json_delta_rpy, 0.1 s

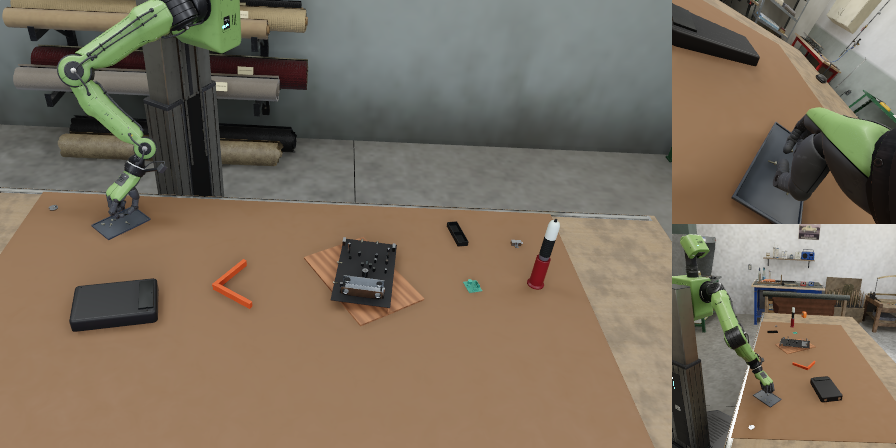R 87 -504 788, -1 -5 -100, -18 -98 5, 3, tips 18 33 106, 18 60 108, 6 43 74, -10 40 66. Base. Camera 1384 -1539 1953, -38 70 -60, 86 50 4

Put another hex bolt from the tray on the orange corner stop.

{"arm": {"position": {"x": 1.1, "y": 0.1, "z": -4.9}, "rotation": {"roll": 0.4, "pitch": -0.1, "yaw": 0.0}, "grip": 0.04}}
